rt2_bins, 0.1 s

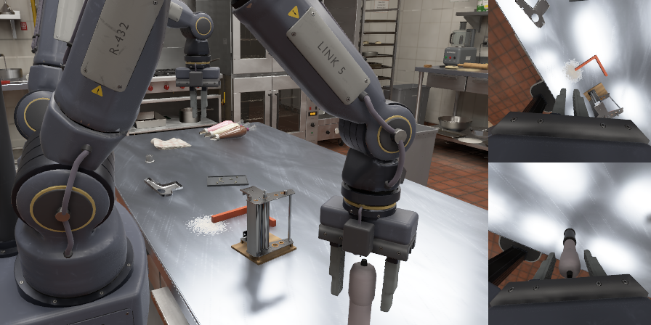R 392 -372 196, 0 0 -100, 51 -86 0, 56. L 434 330 316, 0 0 -100, 87 -50 0, 13. Base. Camera 36 -744 529, 42 86 -30, 90 -45 0

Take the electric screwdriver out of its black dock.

0 128 128 128 128 128 128 219 128 128 128 128 128 128 224 128 128 128
